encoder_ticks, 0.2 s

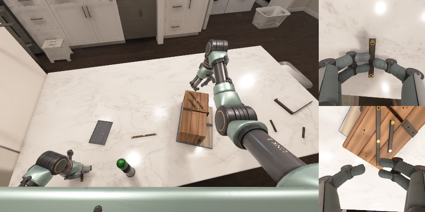R joints 48 0 55 4 -105 -117, 639 -218 204, -3 7 -100, -47 88 8, 22, tips 0 -20 130, 12 19 131, -12 19 131. L joints -38 43 114 34 -72 123, 233 386 21, 0 0 -100, 27 -96 0, 5, tips 0 11 129, 12 -11 131, -12 -11 130. Torso joints 796. Base. Head 0 56. Camera 124 1 785, 56 0 -83, 0 -100 0
2598,2046,2675,2097,854,717,22,0,-20,130,12,19,131,-12,19,131,1616,2533,3350,2435,1234,3447,5,0,11,129,12,-11,131,-12,-11,130,796,0,0,2048,2049,2685

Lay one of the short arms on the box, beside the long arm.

2599,2046,2673,2097,856,717,22,0,-20,130,12,19,131,-12,19,131,1649,2576,3382,2475,1188,3478,0,0,8,128,12,-10,130,-12,-8,129,796,0,0,2048,2049,2686
